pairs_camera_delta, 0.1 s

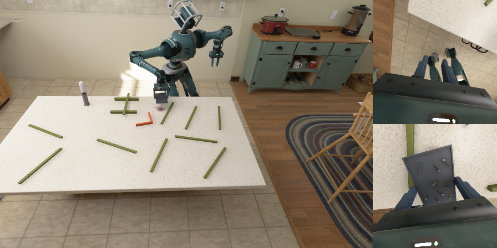R -210 -227 1914, -5 77 64, -99 6 -15, 96. L 247 -518 2003, -5 77 64, -97 10 -20, 34. Base. Camera 1150, 5 -77 -64

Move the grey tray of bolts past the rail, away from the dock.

R: position x=-26 y=+8 z=+14 rotation rx=-0.3 ry=+2.4 rz=+2.2 grip=-16 | L: position x=+0 y=-1 z=+0
